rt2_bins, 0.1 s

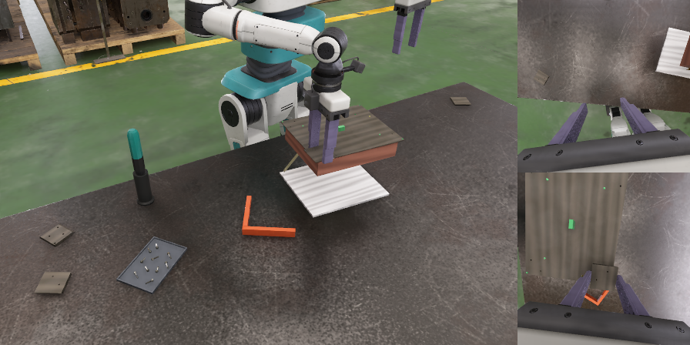R 535 -361 200, 0 0 -100, 94 -34 0, 58. L 387 196 273, 0 0 -100, 0 -100 0, 78. Base. Camera 1108 -1078 802, -60 54 -59, 67 74 0

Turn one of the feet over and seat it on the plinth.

0 128 128 129 128 128 128 158 128 128 128 128 128 128 99 128 128 128
